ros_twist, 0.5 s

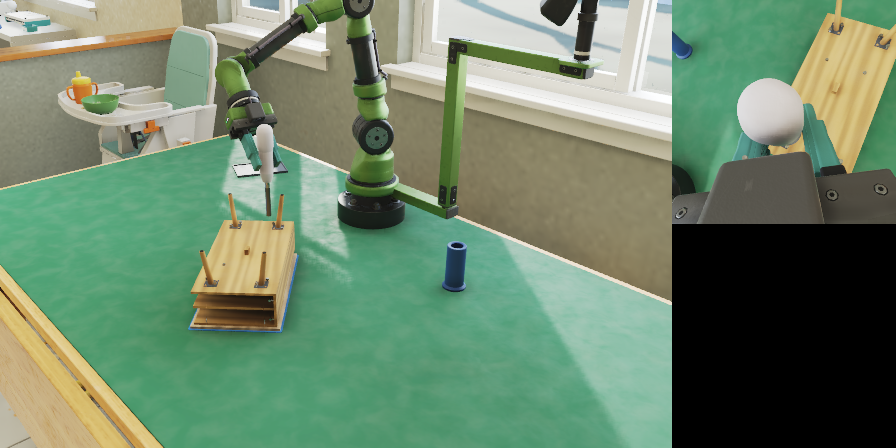R 333 29 230, 12 70 -71, 98 -17 0, 33. Camera 1105 1139 717, -59 -68 -42, -76 66 0

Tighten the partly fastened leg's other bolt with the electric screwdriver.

twist: {linear: {x: -0.028, y: -0.013, z: -0.025}, angular: {x: 0.00, y: 0.00, z: 0.00}}
gripper: {position: 0.000}
